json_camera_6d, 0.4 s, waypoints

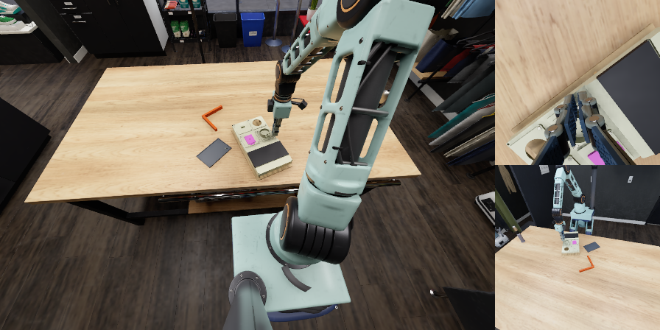R 129 -157 768, 0 51 86, 2 86 -51, 5. Base. Camera 1427, 0 -50 -87
{"arm": {"position": [0.129, -0.157, 0.768], "rotation": [1.000, -0.018, 0.014, 0.023, 0.862, -0.506], "gripper": 0.005}, "base": [0.000, 0.000, 0.000]}

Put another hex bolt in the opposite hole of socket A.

{"arm": {"position": [0.128, -0.156, 0.771], "rotation": [1.000, -0.018, 0.014, 0.023, 0.862, -0.506], "gripper": 0.000}, "base": [0.000, 0.000, 0.000]}
